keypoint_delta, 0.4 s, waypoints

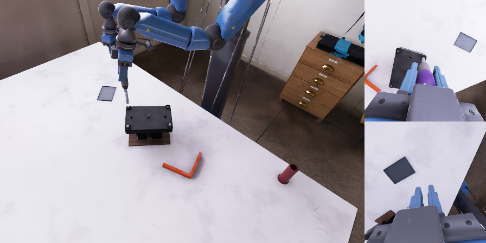R -291 651 1001, 0 100 0, 34 0 94, 15. L -189 546 705, -20 98 -5, -22 0 97, 35. Base. Camera 835, 7 75 66, 100 -9 0

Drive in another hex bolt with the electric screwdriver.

R500500501501499498501499498 L504510502502500491498500509 B500500500
